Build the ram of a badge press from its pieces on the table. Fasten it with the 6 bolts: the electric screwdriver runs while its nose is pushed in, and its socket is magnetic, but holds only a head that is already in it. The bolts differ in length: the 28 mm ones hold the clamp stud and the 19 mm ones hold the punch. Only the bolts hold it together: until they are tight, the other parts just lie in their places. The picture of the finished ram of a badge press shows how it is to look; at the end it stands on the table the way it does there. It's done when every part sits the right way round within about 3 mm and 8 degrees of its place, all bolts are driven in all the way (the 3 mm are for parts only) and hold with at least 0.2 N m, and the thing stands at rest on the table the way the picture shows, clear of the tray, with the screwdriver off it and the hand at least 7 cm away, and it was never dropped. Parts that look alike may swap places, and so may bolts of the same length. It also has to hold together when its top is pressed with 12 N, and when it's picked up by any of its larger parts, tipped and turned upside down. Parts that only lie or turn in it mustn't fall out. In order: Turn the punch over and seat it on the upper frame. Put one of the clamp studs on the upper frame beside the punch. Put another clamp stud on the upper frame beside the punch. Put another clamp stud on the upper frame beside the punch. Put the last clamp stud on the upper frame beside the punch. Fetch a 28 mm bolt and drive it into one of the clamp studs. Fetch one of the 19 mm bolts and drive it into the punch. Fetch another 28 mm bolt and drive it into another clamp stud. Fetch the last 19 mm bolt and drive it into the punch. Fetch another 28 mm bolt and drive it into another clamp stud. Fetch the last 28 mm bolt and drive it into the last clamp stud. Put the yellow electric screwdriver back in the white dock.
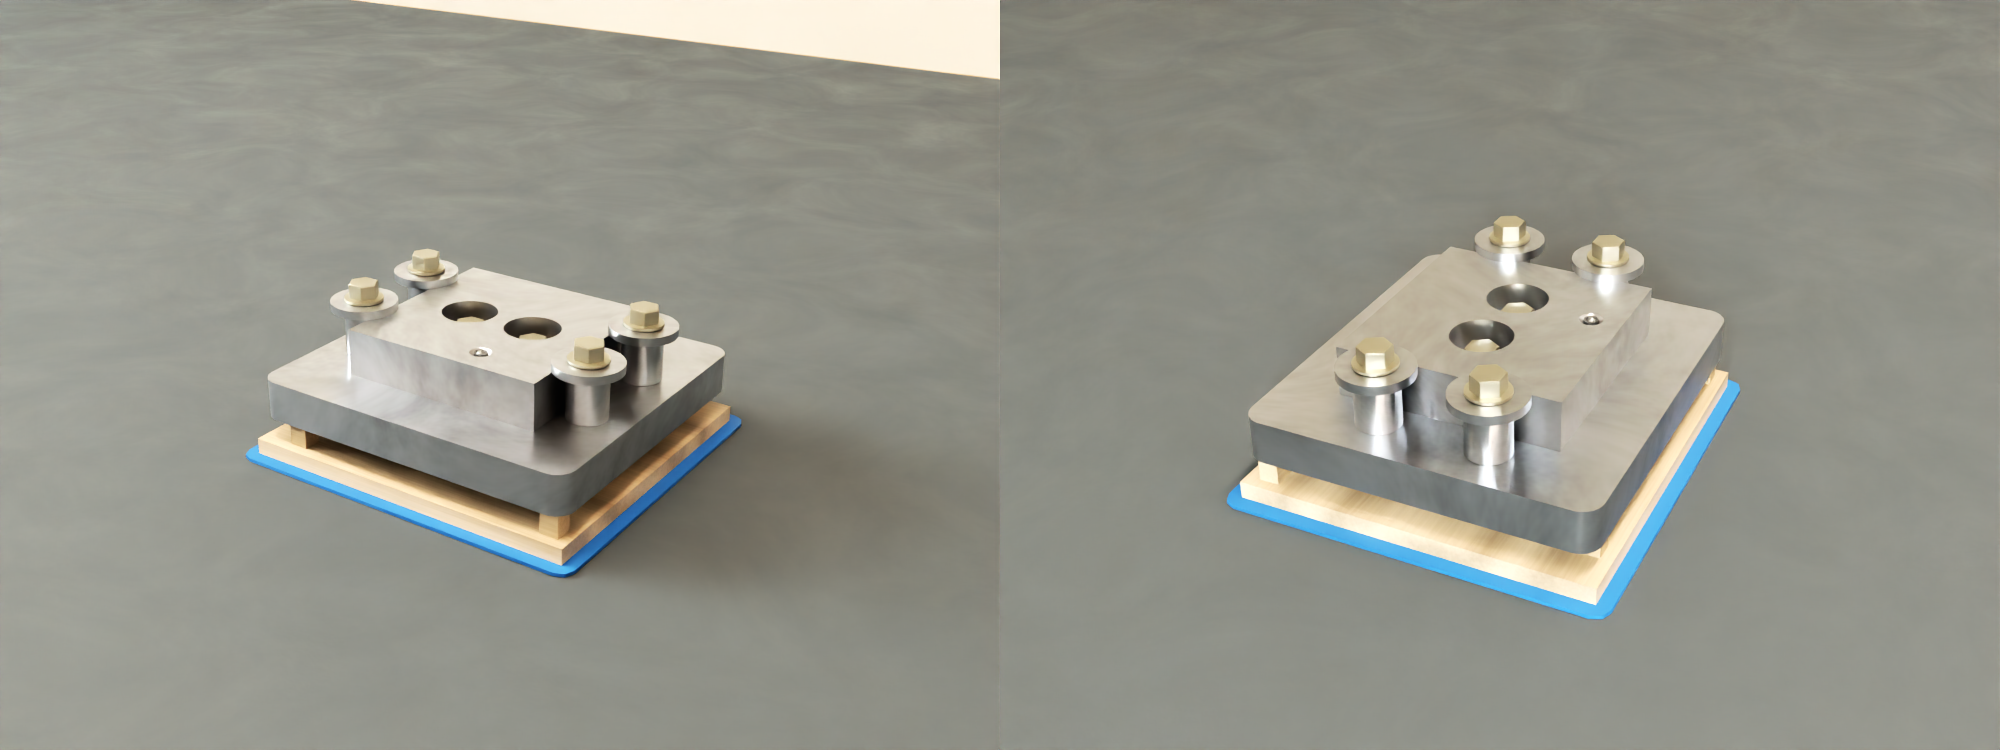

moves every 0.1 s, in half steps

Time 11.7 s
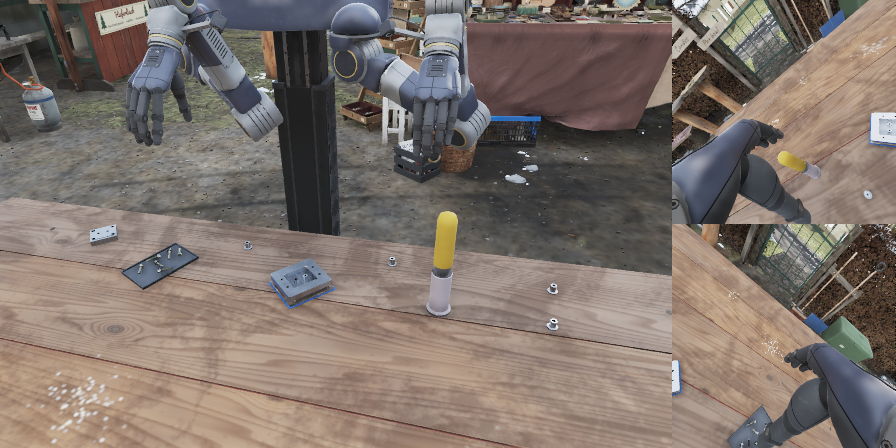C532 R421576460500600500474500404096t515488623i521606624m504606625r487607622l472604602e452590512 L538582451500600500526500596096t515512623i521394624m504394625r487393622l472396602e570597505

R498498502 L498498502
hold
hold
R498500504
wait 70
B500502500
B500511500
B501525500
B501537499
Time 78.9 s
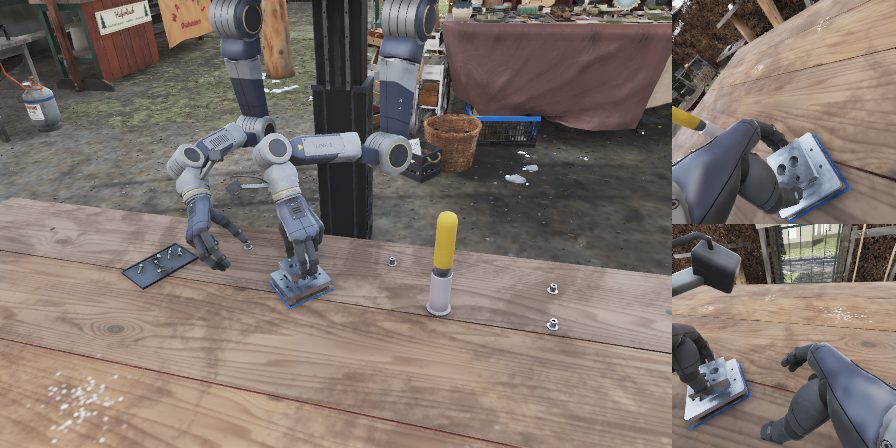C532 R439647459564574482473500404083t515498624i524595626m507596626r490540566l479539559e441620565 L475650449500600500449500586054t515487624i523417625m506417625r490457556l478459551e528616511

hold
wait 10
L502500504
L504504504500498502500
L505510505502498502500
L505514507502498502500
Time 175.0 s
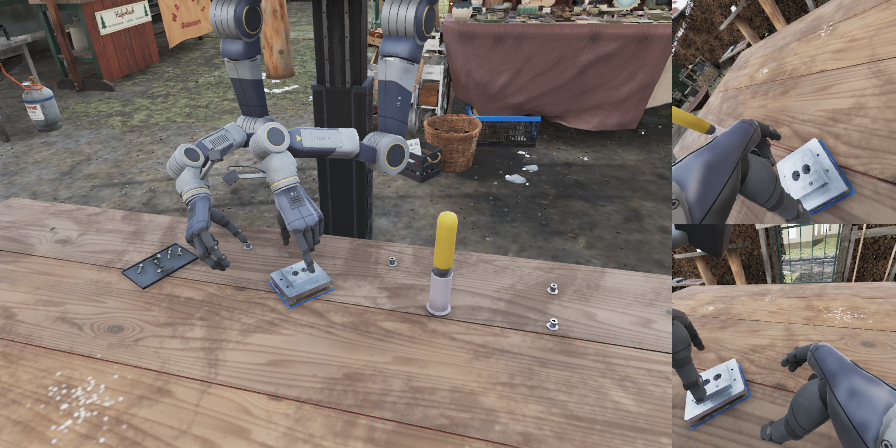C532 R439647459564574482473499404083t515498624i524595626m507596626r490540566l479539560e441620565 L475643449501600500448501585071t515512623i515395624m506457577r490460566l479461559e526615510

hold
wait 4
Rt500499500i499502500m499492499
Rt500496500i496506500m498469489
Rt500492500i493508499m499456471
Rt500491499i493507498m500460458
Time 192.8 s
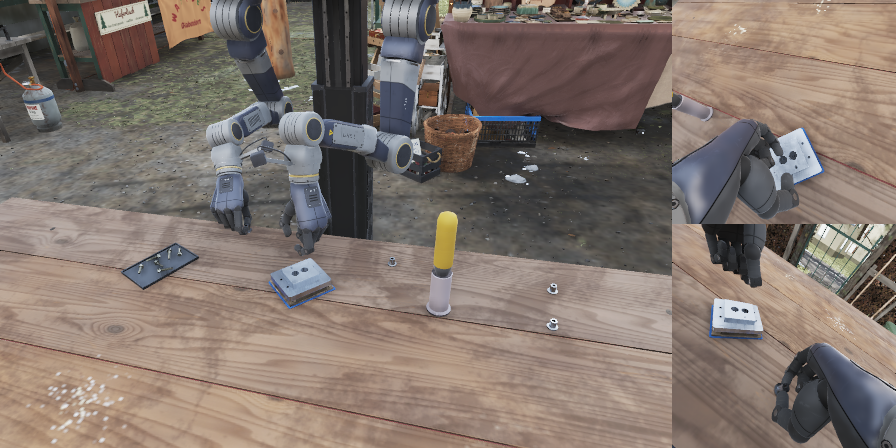C532 R442650483523597492492494401002t518534606i519557608m506545565r490542558l479541552e452614587 L472638452457588519449459576014t517473607i517432608m507456574r490460566l479461560e529617513

R513466474480494452500 L497488512523490544500
R513472474482494450500 L495488513523490544500
R511472473482496450500 L493490513523490544500
R511472473480496448500 L493492513521490544500
R513476474480496448500 L495494513521490544500
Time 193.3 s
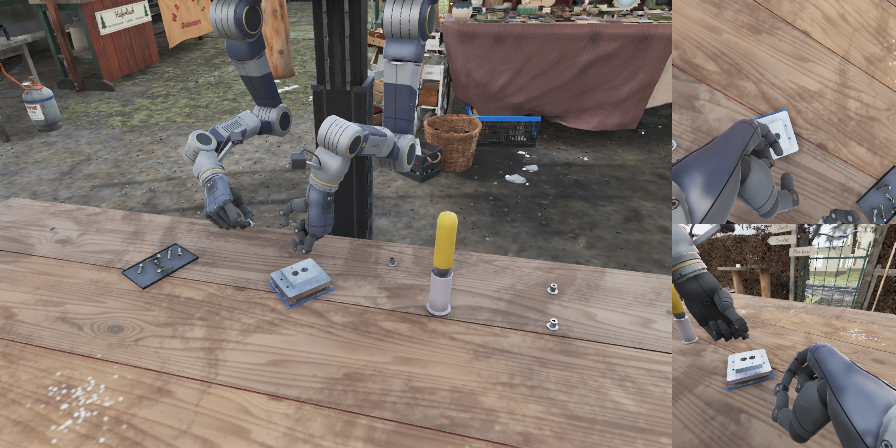C532 R447642476560577480491482402002t518534606i519557608m506545565r490542558l479541552e451617580 L470635455426561529465429561014t517473607i517432608m507456574r490460566l479461560e533618518

R513476474480496450500 L495494513521490544500
R513478472482496450500 L493494513523490546500
R513480472482496450500 L491496513523490544500t500501500
R515482472480496450500 L489498513521490542500
R517484472480496450500 L488498516519490538500i500499500
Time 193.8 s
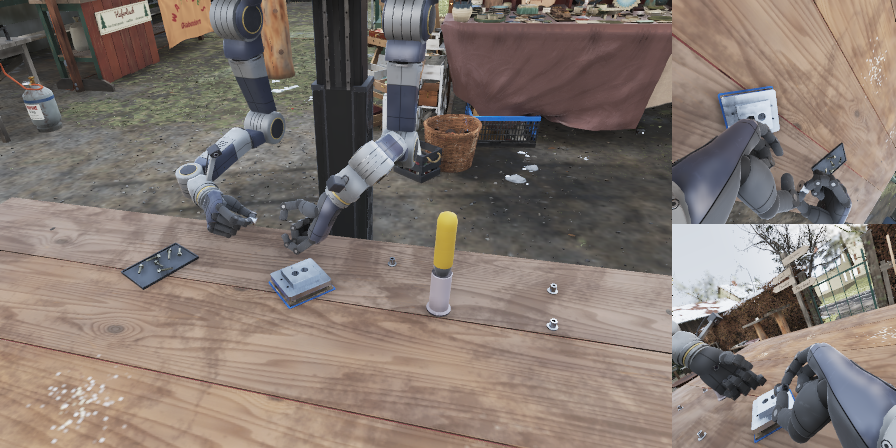C532 R452635467591532472482469406002t518534606i519557608m506545565r490542558l479541552e446619572 L466632458406516529497408540015t517474607i517432608m507456574r490460566l479461560e537620526

R519488474482496452500 L482498516516492530500
R522492477485496457500 L477500513511494523500
R522494481488498469500 L475500511506498513500
R519496488492500481500 L479500508
R517496494497500490500 L485498506
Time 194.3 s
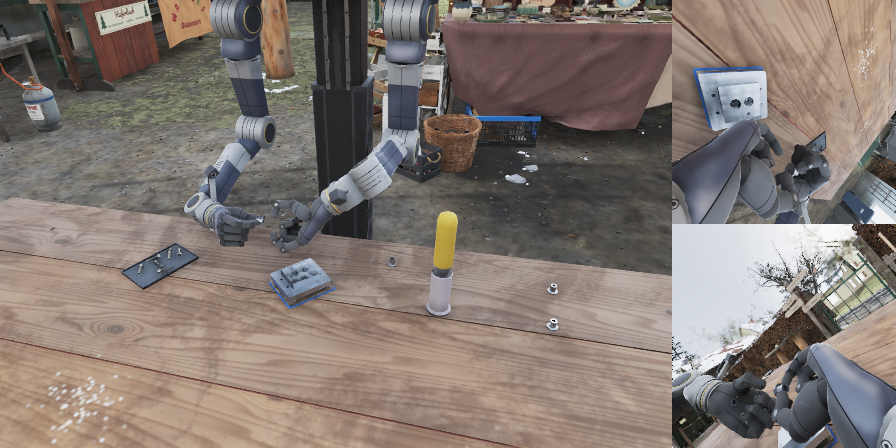C532 R457632461596502473475465409002t518534606i519557608m506545565r490542558l479541552e441620566 L460632460404500526509406533015t517474607i517431608m507456574r490460566l479461560e538620530

R512496499 L493500505
hold
hold
hold
hold
hold
hold
hold
hold
hold
hold
hold
L500498502
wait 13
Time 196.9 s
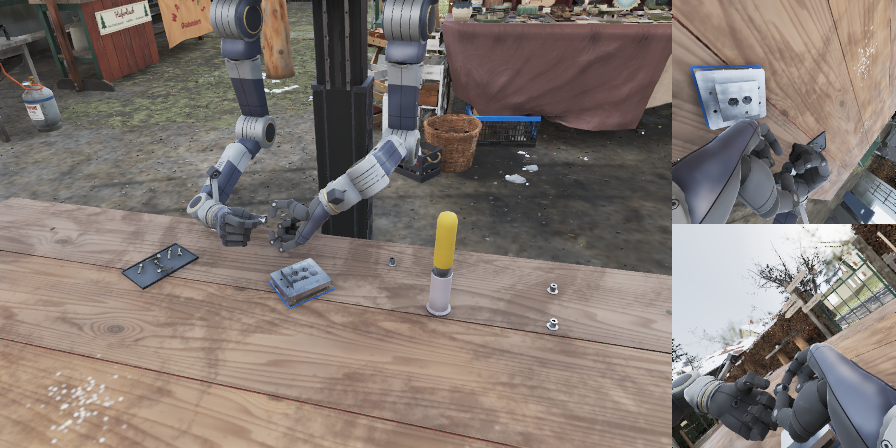C532 R458632461596500473475466409002t518534606i519557608m506545565r490542558l479541552e441620566 L459632461404501526509406533015t517474607i517431608m507456574r490460566l479461560e538620530

L496498504
L493498507
L487498510
L483498510
L481500510
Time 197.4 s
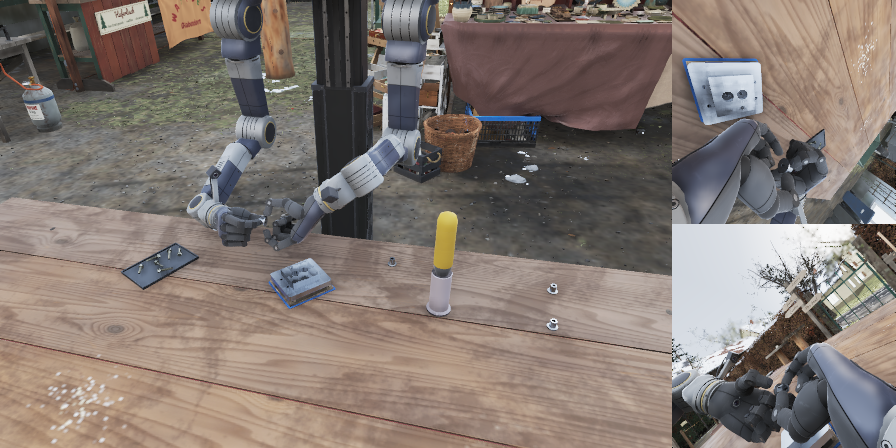C532 R458632461596500473475466409002t518534606i519557608m506545565r490542558l479541552e441620566 L456631463404501526509406533015t517474607i517431608m507456574r490460566l479461560e538620530

L483500510
L487498508
L493496505
hold
hold
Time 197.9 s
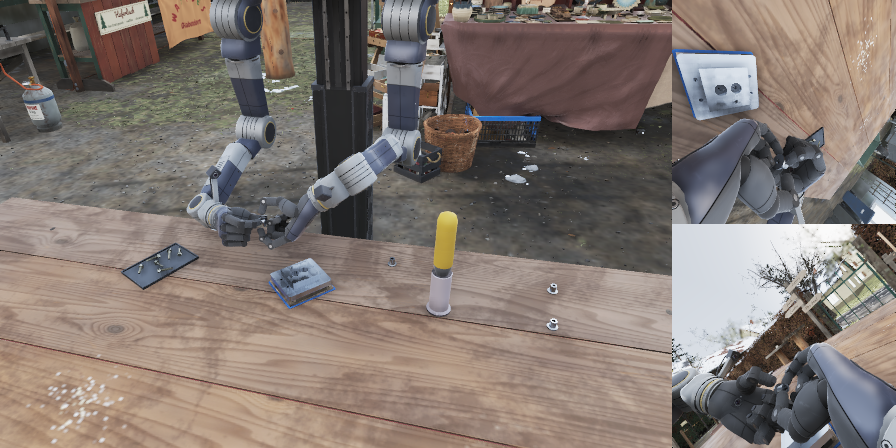C532 R458632461596500473475466409002t518534606i519557608m506545565r490542558l479541552e441620566 L454631464404501526509406533015t517474607i517431608m507456574r490460566l479461560e538620530

L500500502t501495500i501505500
hold
Lt500496500i500505500
Lt500498500i500504500
hold
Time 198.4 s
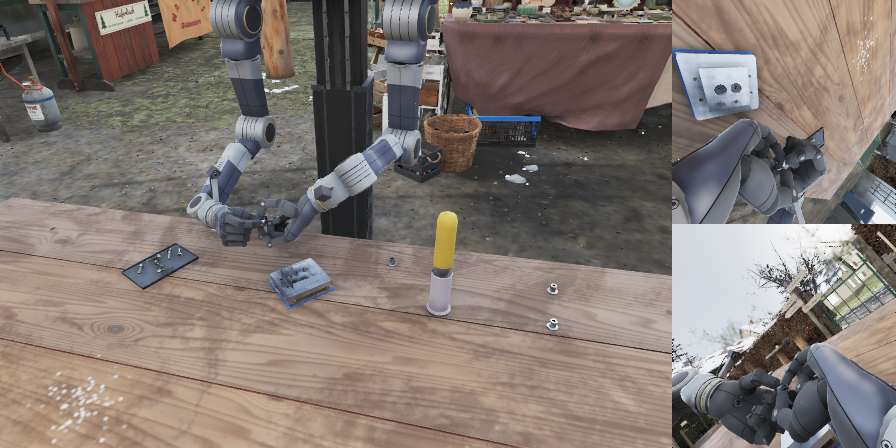C532 R458632461596500473475466409002t518534606i519557608m506545565r490542558l479541552e441620566 L453631464404501526509406533007t518469607i518437608m507456574r490460566l479461560e538620530

Lt500499500
Lt500501499i501502499l500500499
Lt500498498i501504498m500500497r500500497l500500497
hold
Li500503499m500500497r500500497l501500497
Lt500498500i500503500m500500497r500500497l501499498
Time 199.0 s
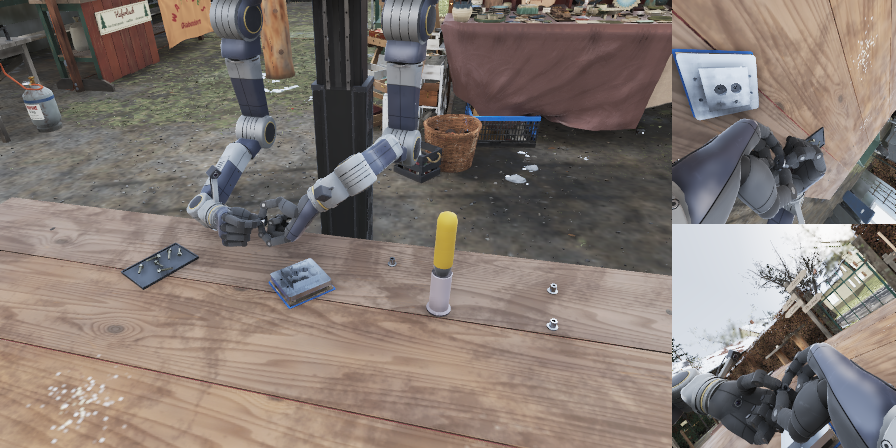C532 R458632461596500473475466409002t518534606i519557608m506545565r490542558l479541552e441620566 L453631464404501526509406533003t518467605i519441607m507456571r490460563l479461557e538620530

Lm500500497l500499498
Lt500498500i500503499m500500497r500500497l500500498
Lt500497500i500504499m500500497r500500497l500500498
Lm500500497r500499498l500499498
Li501504499m500500497r500499498
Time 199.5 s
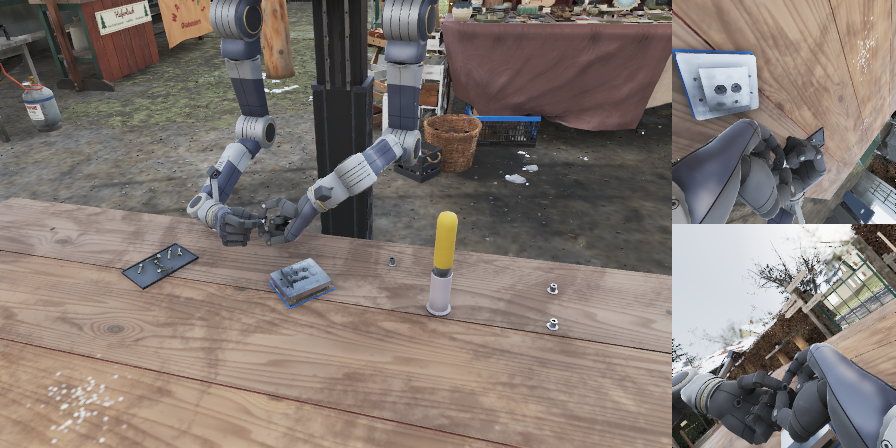C532 R458632461596500473475466409002t518534606i519557608m506545565r490542558l479541552e441620566 L453631464404501526509406533001t518466606i518443608m507456566r490460559l479460553e538620530

Li501504498r500499499l500499499
Lt501497498r500499499
hold
hold
Rt501503498 Lt500497499
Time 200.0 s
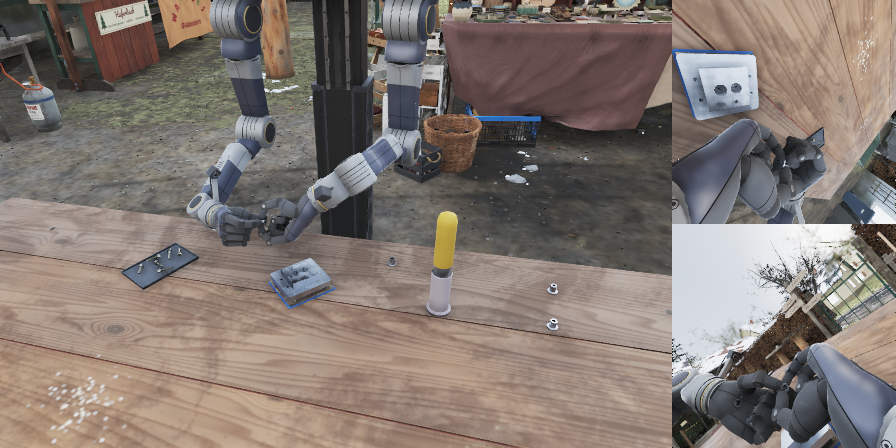C532 R458632461596500473475466409002t518534606i519557608m506545565r490542558l479541552e441620566 L453631464404501526509406533001t518465605i519443608m507456564r490458558l479459552e538620530

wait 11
Rt500502499
hold
hold
hold
Rt500501499i500498499
Rt500499500i500501500
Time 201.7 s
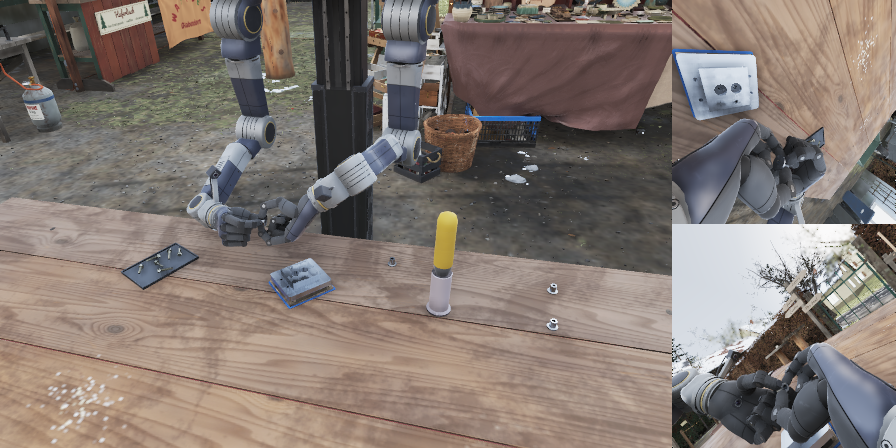C532 R458632461596500473475466409002t518534606i519557608m506545565r490542558l479541552e441620566 L453631464404501526509406533001t518466606i519443608m507456564r490458558l479459552e538620530

Rt500498500i500502500
Rt500497500i500503500
hold
hold
R498498502t499495501i499506500m500499505r500500503l500500502
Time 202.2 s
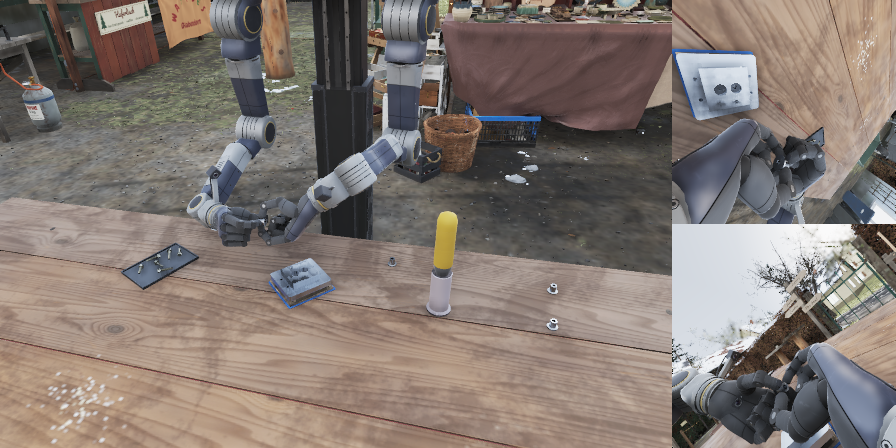C532 R458632461596500473475466409007t518531606i519560608m506545565r490542558l479541552e441620566 L453631464404501526509406533001t518466606i519443608m507456564r490458558l479459552e538620530

R493498505t499497501i499504500m500499507r500500504l500500503
R479498507t499496501i499507500m500499507r500499503l500499504 L504498502
R465500508t499498500i499504500m500500505r500500502l500498505 L508498499
R455500511500500504500r500499504 L514500496496502496500
R453498515505502509500r500500502l500500502 L519500492491506491500
